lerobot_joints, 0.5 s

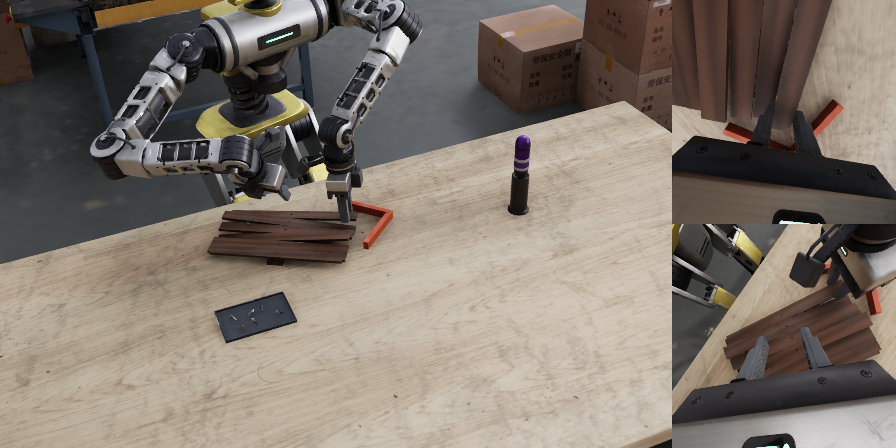R joints 53 59 -52 105 109 -93 102, 365 -205 130, -29 50 -82, 87 50 0, 46. L joints 101 -6 -125 81 107 -59 -58, 419 -58 36, 3 3 -100, -68 73 0, 27. Torso joints 354. Base. Camera 1706 -931 1139, -68 44 -59, 59 81 -7
{"right_j1.pos": 53.4, "right_j2.pos": 59.2, "right_j3.pos": -52.1, "right_j4.pos": 104.9, "right_j5.pos": 108.8, "right_j6.pos": -93.2, "right_j7.pos": 102.4, "right_grip.pos": 42, "left_j1.pos": 101.4, "left_j2.pos": -6.4, "left_j3.pos": -125.0, "left_j4.pos": 80.6, "left_j5.pos": 107.4, "left_j6.pos": -58.5, "left_j7.pos": -57.9, "left_grip.pos": 25, "t1.pos": 353.7, "forward.pos": 0.0, "left.pos": 0.0, "turn_left.pos": 0.0}

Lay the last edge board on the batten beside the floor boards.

{"right_j1.pos": 53.3, "right_j2.pos": 59.2, "right_j3.pos": -52.2, "right_j4.pos": 104.9, "right_j5.pos": 108.8, "right_j6.pos": -93.2, "right_j7.pos": 102.3, "right_grip.pos": 42, "left_j1.pos": 101.7, "left_j2.pos": -7.2, "left_j3.pos": -126.0, "left_j4.pos": 79.9, "left_j5.pos": 108.6, "left_j6.pos": -57.9, "left_j7.pos": -58.7, "left_grip.pos": 13, "t1.pos": 354.1, "forward.pos": 0.0, "left.pos": 0.0, "turn_left.pos": 0.0}
